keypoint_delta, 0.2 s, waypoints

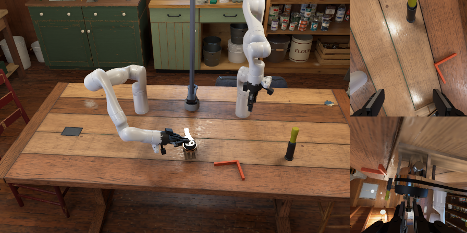R 2 1185 1350, 92 34 21, -27 15 95, 13. L 361 1009 1415, 0 100 0, -39 0 -92, 81. Camera 2060, -2 60 80, 100 4 0

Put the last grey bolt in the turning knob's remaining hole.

R501501497496504509500499497
